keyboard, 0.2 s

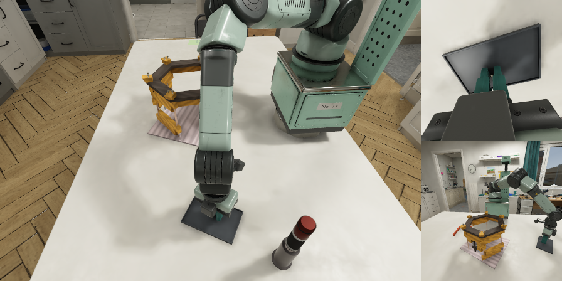R 13 566 274, 3 100 4, -86 1 50, 10. Camera 584, -1 72 70, 100 1 0

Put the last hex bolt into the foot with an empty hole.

> f1
